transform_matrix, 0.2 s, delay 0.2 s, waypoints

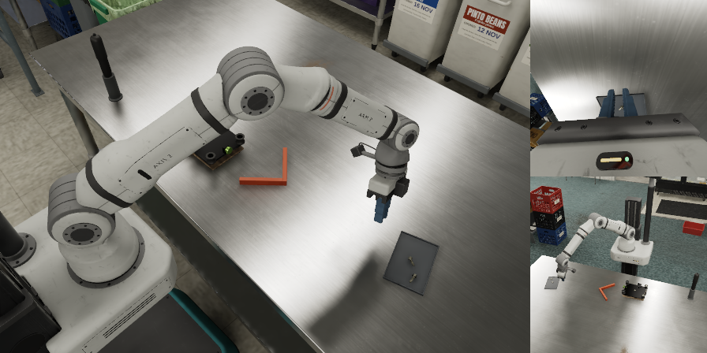R 582 -364 81, -22 -19 -96, 97 9 -24, 14. Base. Camera -43 -594 923, 47 46 -75, 70 -72 -1
matrix: -0.130 0.967 -0.221 0.582 0.978 0.088 -0.187 -0.364 -0.161 -0.241 -0.957 0.081; gripper: 0.014
base: 0.000 0.000 0.000

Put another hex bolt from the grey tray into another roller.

matrix: 0.352 0.930 -0.107 0.584 0.918 -0.366 -0.154 -0.448 -0.182 -0.044 -0.982 0.060
